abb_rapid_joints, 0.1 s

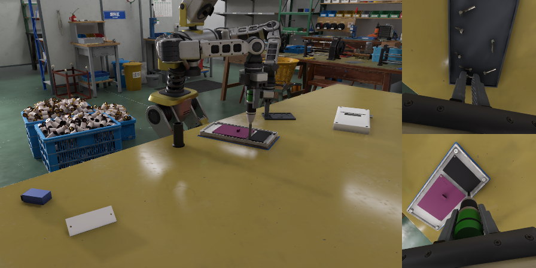R joints 96 51 -93 89 -86 93 -22, 490 -281 162, 1 -1 -100, 87 -50 1, 37. L joints 103 19 -128 100 -83 55 98, 417 82 15, 1 0 -100, 41 -91 0, 12. Torso joints 341. Base. Camera 955 -1370 490, -50 79 -36, 85 53 0
T_ROB_R: MoveAbsJ [96.5,51.2,-92.6,89.2,-86.5,92.6,-22.0], vmax, fine, tool0;
T_ROB_R: g_MoveTo 37.0;
T_ROB_L: MoveAbsJ [102.6,19.3,-127.7,99.9,-82.7,55.2,98.3], vmax, fine, tool0;
T_ROB_L: g_MoveTo 12.2;
Set_torso [340.7];
Set_base [0.0,0.0,0.0];

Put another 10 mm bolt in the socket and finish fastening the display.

T_ROB_R: MoveAbsJ [96.0,51.2,-92.8,89.1,-86.5,92.1,-22.2], vmax, fine, tool0;
T_ROB_R: g_MoveTo 27.0;
T_ROB_L: MoveAbsJ [102.7,19.4,-127.5,99.5,-82.1,55.6,97.7], vmax, fine, tool0;
T_ROB_L: g_MoveTo 0.1;
